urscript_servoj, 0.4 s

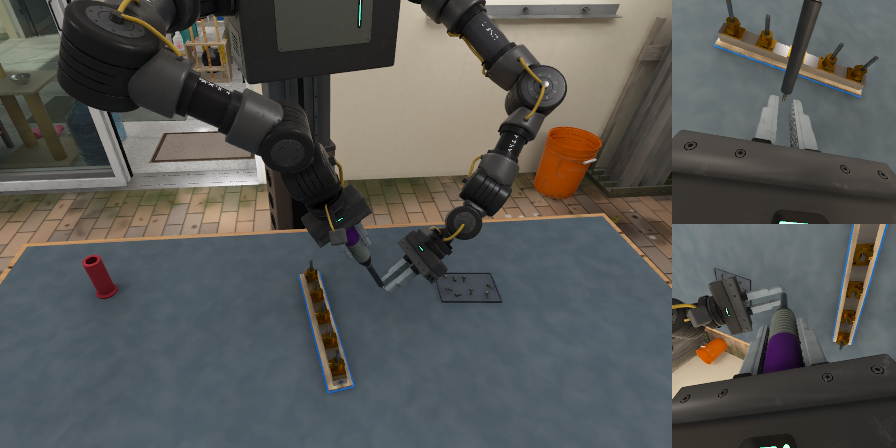R joints 90 24 -119 105 -36 -2 -15, 481 -70 241, 0 44 -90, 4 -90 -43, 32. L joints 60 23 -113 77 -10 14 -130, 479 17 96, 0 -78 -62, -100 0 0, 15. Torso joints 900. Camera 1005 -327 777, -71 29 -64, 37 93 1
servoj([1.5742, 0.4260, -2.0766, 1.8349, -0.6357, -0.0291, -0.2672]) # right
rq_move(182) # right
servoj([1.0420, 0.4101, -1.9701, 1.3461, -0.1689, 0.2504, -2.2651]) # left
rq_move(221) # left
set_torso([0.900])

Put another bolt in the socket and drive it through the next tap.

servoj([1.6008, 0.4476, -2.0398, 1.9477, -0.7592, -0.0874, 0.1413]) # right
rq_move(254) # right
servoj([1.0567, 0.4915, -1.9086, 1.4121, -0.2947, 0.2070, -1.9786]) # left
rq_move(205) # left
